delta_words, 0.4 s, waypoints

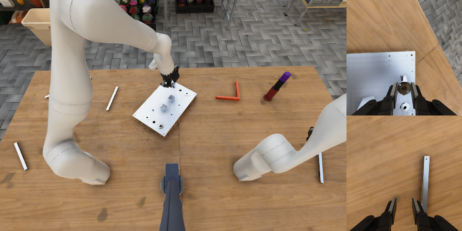R 666 749 289, 0 100 0, 94 0 -34, 32. L -6 705 601, 17 96 23, 57 -29 77, 27. Camera 808, 0 87 49, 100 0 0

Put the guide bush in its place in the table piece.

R right 0 L down 4 near 2 tipaway 0 close 27
